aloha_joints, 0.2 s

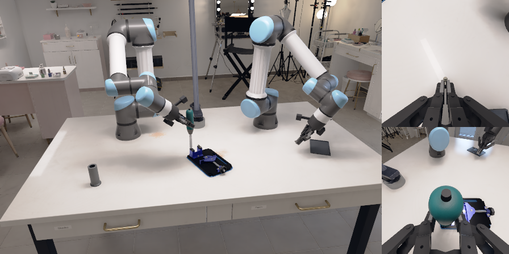R joints 4 -3 122 96 45 -120, 383 -91 200, -32 68 -65, 91 42 -1, 35. L joints -39 4 127 104 80 22, 409 471 72, -24 -42 -87, -89 46 2, 3. Camera 1625 -211 785, -89 9 -44, 12 99 -3
[-0.672, 0.072, 2.221, 1.812, 1.388, 0.379, 0.03, 0.075, -0.049, 2.129, 1.680, 0.788, -2.092, 0.41]

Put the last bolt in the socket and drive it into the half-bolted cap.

[-0.590, 0.143, 2.157, 1.696, 1.284, 0.414, 0.00, 0.079, -0.058, 2.110, 1.656, 0.785, -2.087, 0.29]
